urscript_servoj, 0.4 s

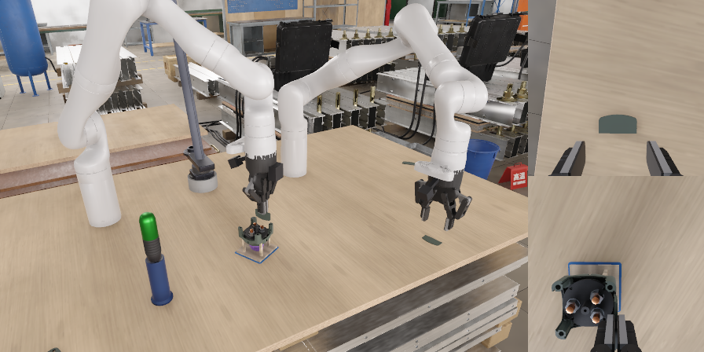R joints 28 41 -29 89 23 56 143, 409 33 121, 0 0 -100, -47 88 0, 2. L joints -35 60 -53 78 48 66 55, 615 423 72, 0 -1 -100, -98 -21 0, 54. Camera 1184 -330 605, -82 39 -43, 45 89 -3
servoj([0.4954, 0.7158, -0.5098, 1.5609, 0.3951, 0.9725, 2.5005]) # right
rq_move(250) # right
servoj([-0.6133, 1.0421, -0.9216, 1.3550, 0.8363, 1.1571, 0.9664]) # left
rq_move(93) # left

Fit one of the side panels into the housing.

rq_move(254) # right
servoj([-0.6087, 1.0431, -0.9112, 1.3614, 0.8469, 1.1447, 0.9568]) # left
